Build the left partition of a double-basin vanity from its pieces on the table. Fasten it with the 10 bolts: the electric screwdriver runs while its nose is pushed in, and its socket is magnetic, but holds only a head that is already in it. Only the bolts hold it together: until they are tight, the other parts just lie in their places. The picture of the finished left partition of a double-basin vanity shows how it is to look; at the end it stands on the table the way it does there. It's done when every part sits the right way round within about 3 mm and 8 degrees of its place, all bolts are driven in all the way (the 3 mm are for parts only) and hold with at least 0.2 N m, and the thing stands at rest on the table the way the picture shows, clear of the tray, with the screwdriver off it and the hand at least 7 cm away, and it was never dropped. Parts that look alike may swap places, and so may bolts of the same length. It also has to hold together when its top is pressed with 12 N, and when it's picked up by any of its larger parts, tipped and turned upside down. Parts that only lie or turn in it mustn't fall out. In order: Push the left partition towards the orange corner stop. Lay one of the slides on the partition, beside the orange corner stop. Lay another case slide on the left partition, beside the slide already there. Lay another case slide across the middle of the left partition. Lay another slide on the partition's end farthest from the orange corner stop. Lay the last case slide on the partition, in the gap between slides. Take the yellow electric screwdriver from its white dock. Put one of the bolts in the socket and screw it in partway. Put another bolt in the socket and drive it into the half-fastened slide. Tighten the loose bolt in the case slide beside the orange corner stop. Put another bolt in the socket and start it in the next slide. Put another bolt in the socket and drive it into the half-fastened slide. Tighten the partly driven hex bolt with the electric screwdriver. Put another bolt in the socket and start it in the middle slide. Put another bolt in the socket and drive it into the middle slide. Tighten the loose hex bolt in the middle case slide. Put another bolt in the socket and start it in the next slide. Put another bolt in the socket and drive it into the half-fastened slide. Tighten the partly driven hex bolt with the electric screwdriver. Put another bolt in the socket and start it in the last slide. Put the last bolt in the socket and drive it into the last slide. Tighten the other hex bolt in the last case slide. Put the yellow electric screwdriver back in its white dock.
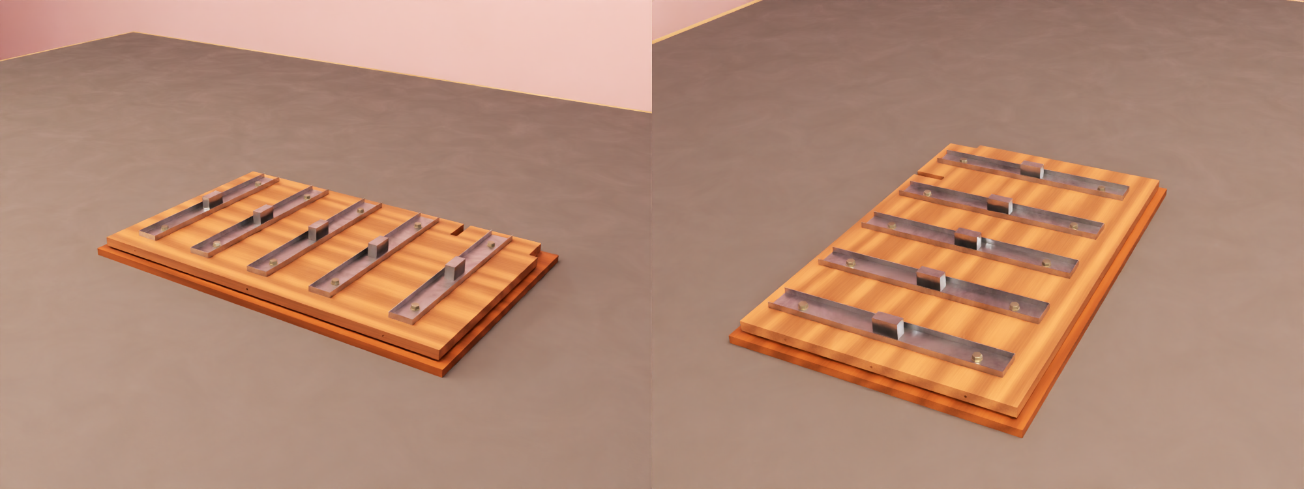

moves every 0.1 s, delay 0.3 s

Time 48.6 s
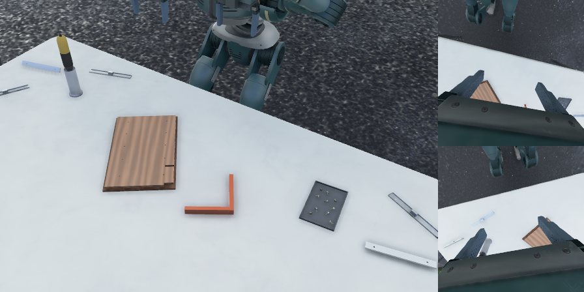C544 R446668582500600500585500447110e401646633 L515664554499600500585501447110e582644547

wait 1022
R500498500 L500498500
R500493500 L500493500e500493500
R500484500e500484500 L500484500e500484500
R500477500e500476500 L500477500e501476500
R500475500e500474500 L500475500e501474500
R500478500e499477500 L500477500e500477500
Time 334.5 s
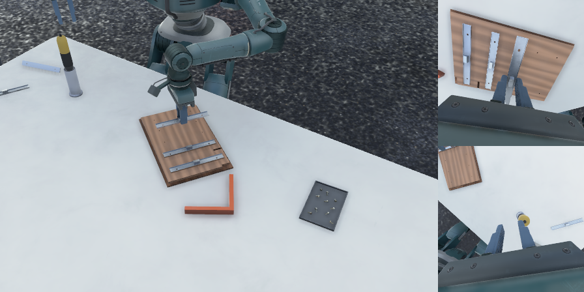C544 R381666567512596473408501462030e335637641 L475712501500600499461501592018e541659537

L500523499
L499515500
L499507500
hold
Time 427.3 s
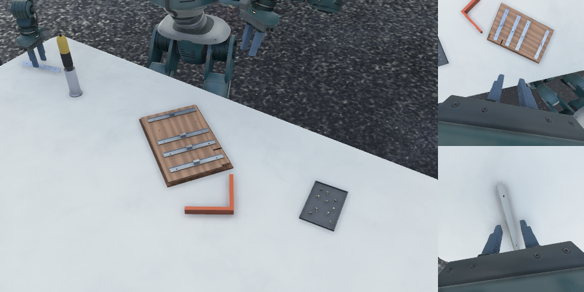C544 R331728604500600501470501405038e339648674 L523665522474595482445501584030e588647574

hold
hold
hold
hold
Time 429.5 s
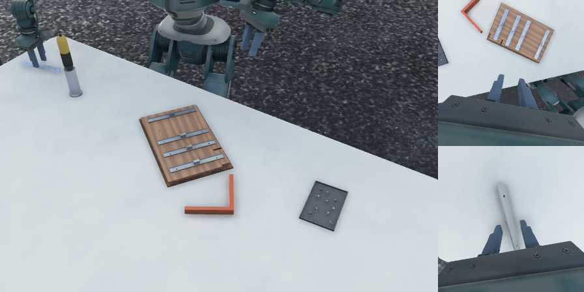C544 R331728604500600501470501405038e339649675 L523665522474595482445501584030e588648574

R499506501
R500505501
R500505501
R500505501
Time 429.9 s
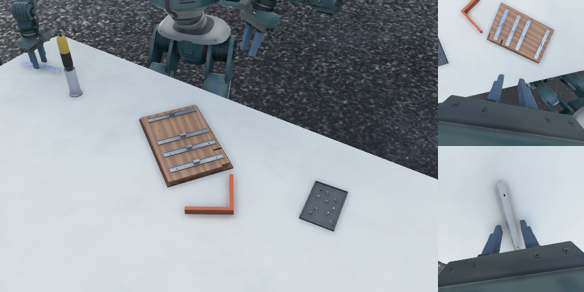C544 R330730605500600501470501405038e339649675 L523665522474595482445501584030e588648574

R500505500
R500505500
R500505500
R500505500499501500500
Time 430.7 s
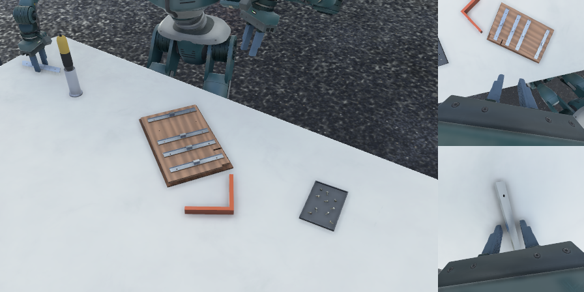C544 R330733605499600500469500405038e339650674 L523665522474595482445501584030e588648574

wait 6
R500500500500500500496
hold
R500500500499501500496
R500500500499501500496
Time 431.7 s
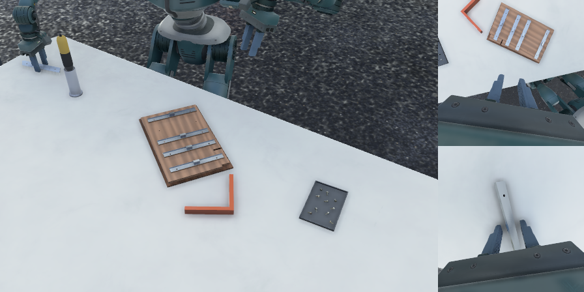C544 R330733605500600501470501405038e338650674 L523665522474595482445501584030e588648574

R500500500500500500496
R500500500500500500496
R500500500500500500496
R500500500500500500496
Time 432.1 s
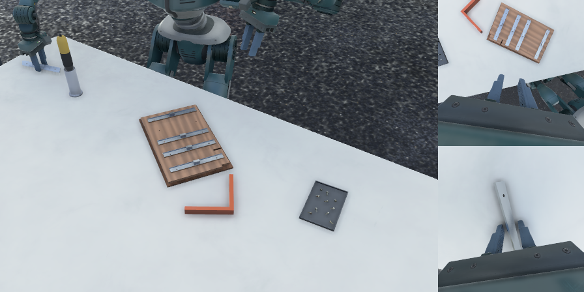C544 R330733605500600500469500405028e339650674 L523665522474595482445501584030e588648574

R500500500500500500496
R500500500500500500496
R500500500500500500496
R500500500500500500496
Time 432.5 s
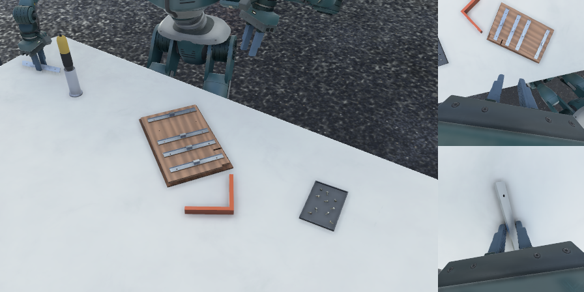C544 R330733605500600500469500405020e339650674 L523665522474595482445501584030e588648574

hold
R500500500500500500496
hold
hold
R500500500500500500505
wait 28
R500498500 L499500500500500500504
R500494500 L496500500501499501500
R500486499 L492500500501497501500
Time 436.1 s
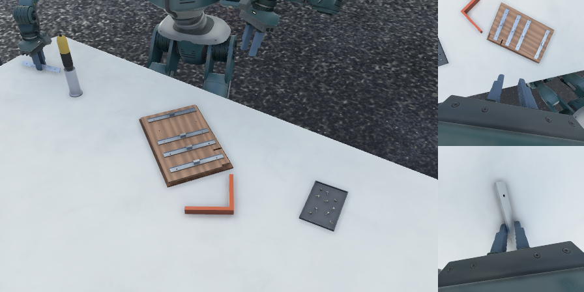C544 R330733605500600500469500405017e339650674 L523665522474595482445501584030e588648574

R501476499500502500500 L486500501502495502500
R504466497500505500500 L479500502504493504500
R509459494500512499500 L473499503506492506500
R514455491500517499500 L470499503507491507500
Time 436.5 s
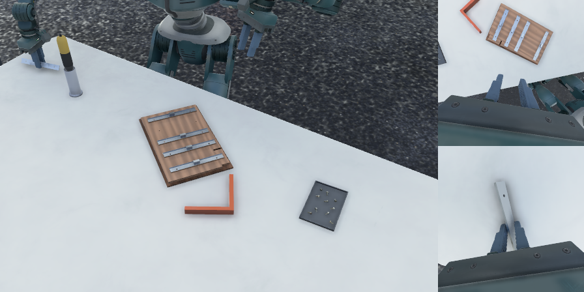C544 R330729605500600500469500405017e339649675 L521665522474595482443499582034e588648573

R516455490501521498500 L469499502507491508500
R517456489500522498500 L468499502508492508500
R518457489500523497500 L467498502508492509500
R519458489500523496500 L467498502509492509500
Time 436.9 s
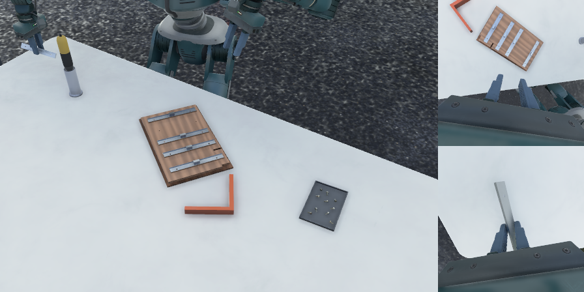C544 R334712602500600500452500412017e340649677 L510665523467594487434487574034e584649567

R520458488500522495500 L469498502509493509500
R520458487500521495500 L470499502510493509500
R520457487500521494500 L470498502510493510500
R522459486500521493500 L469497502510494510500
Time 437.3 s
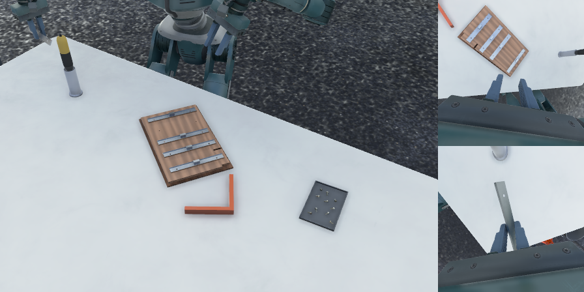C544 R342694598505600499426503433017e338649674 L496664524457590494429470563034e578650560

R526463484501520492500 L469497503510495510500e489502490
R531470480501520491500 L469497503510495510500
R537479477501519490500 L470497502511495510500
R541488475501518489500 L470497502511496510500
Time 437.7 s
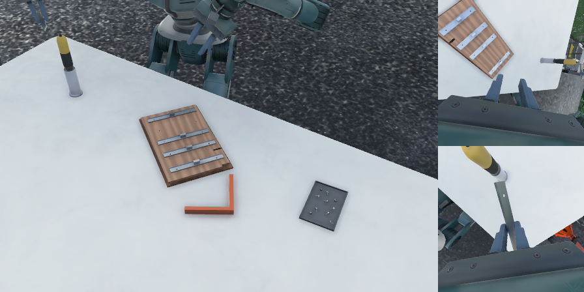C544 R351677592513599497410510457017e336648666 L483663525445584502429452551034e573651555

R544493473501516488500 L470497503511497511500
R545497472500515488500e499495475 L470497503511497511500
R545499472500514487500 L469496503511498511500
R545500472501513487500 L469496502511498511500
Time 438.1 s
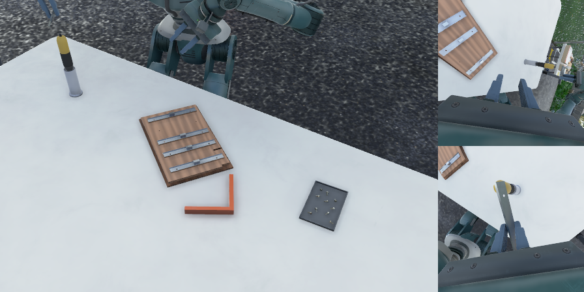C544 R367669583525597494405524483017e334646654 L470662526433574511434435538034e568653551

R545501472501511486500 L469497502510498511500
R546501472500510485500e502499475 L470498503510499511500
R546500472500509484500 L470498504509500511500
R546499471500508484500 L471500504507500509500
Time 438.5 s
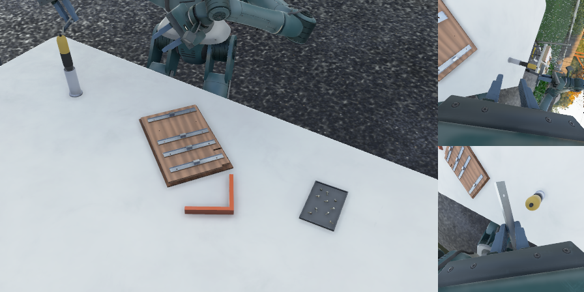C544 R386668571541591489409541501017e333645642 L457661527422560519445420524034e562657547

R545499470500507484500 L475504504505500506500
R544498470499506483500e506505474 L481504504503500503500
R544497471498506482500 L488504503
R544497471497505482500 L493502502
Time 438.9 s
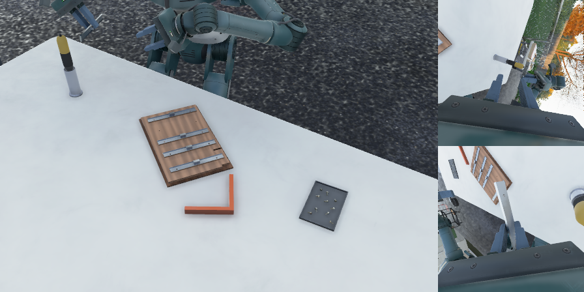C544 R405668560558580484421560513017e335645631 L445661529415546525456411514034e556662544

R544497470497503482500
R542497471497502483500
R537498476496502485500
R529498482496501488500
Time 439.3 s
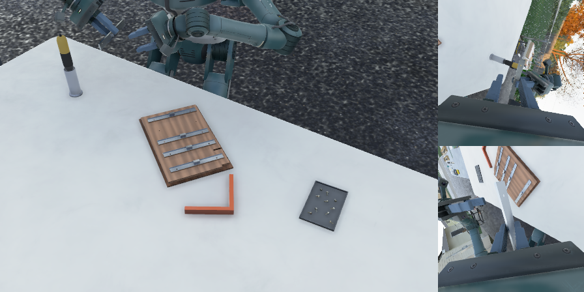C544 R424667548574563478439577517017e338648619 L440662530414544526458410513034e552664542

R518499488497501491500
R509499492498501495500
R503500497499500498500
hold
